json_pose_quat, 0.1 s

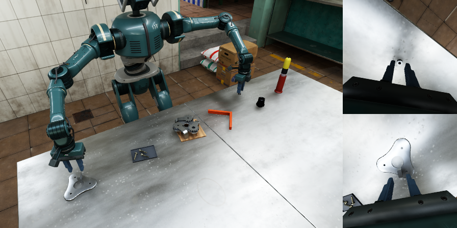R 539 -527 72, 0 0 -100, -38 -93 0, 34. L 395 490 31, 0 0 -100, -34 94 0, 27. Base. Camera 1256 -461 806, -70 37 -62, 49 87 -3
{"right": {"position": [0.539, -0.527, 0.072], "rotation": [0.001, -0.981, 0.192, 0.001], "gripper": 0.034}, "left": {"position": [0.395, 0.490, 0.031], "rotation": [0.002, 0.174, -0.985, -0.001], "gripper": 0.027}, "base": [0.000, 0.000, 0.000]}

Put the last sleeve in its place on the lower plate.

{"right": {"rotation": [0.002, -0.982, 0.191, 0.002]}, "left": {"position": [0.394, 0.490, 0.020], "rotation": [0.001, 0.174, -0.985, -0.001], "gripper": 0.024}}
